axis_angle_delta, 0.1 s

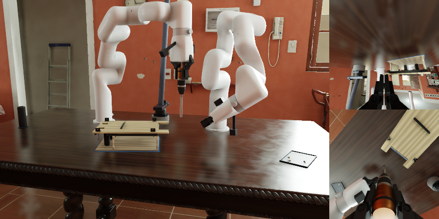R 388 184 317, 2 1 -100, -64 -76 -1, 34. L 347 293 106, -27 -76 -60, 93 -36 3, 2. Camera 1505 369 386, -96 -22 -19, -22 97 1

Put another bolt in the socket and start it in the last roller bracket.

right position: 0.0 0.0 0.0; rotation: -0.10 0.08 0.99 0.1; gripper: 2.4
left position: -0.4 -4.1 0.3; rotation: -0.89 0.44 0.07 7.1; gripper: 0.0
